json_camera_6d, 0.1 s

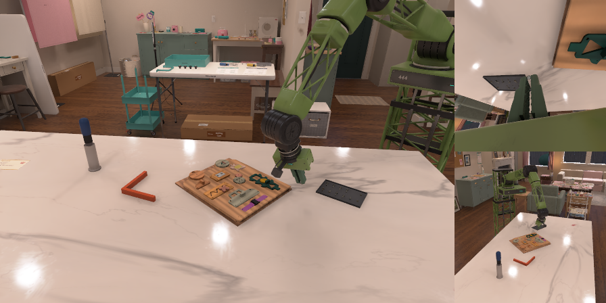R 249 103 981, 39 72 57, -79 -5 61, 6. Base. Camera 593, 0 -89 -45
{"arm": {"position": [0.249, 0.103, 0.981], "rotation": [-0.465, 0.692, -0.552, -0.794, -0.051, 0.605], "gripper": 0.006}, "base": [0.000, 0.000, 0.000]}

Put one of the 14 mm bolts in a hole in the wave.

{"arm": {"position": [0.197, 0.106, 0.974], "rotation": [-0.502, 0.566, -0.654, -0.806, -0.031, 0.591], "gripper": 0.000}, "base": [0.000, 0.000, 0.000]}
